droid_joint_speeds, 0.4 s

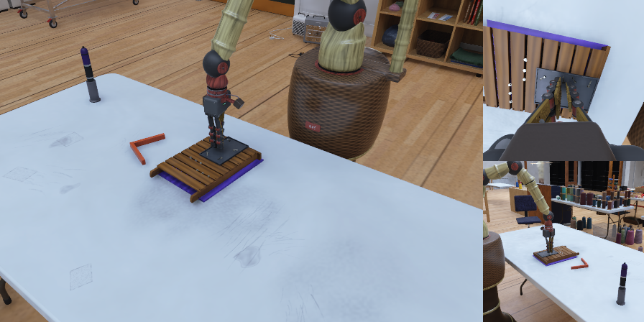R joints 22 20 43 90 0 27 59, 513 -196 72, 1 0 -100, -99 -15 -1, 11. Torso joints 255. Base. Camera 1427 565 828, -66 -48 -58, -59 81 0

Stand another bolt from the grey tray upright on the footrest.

[0.00, 0.04, 0.02, -0.02, 0.00, -0.04, 0.00, 0.92, 0.000, 0.000, 0.000, 0.000]
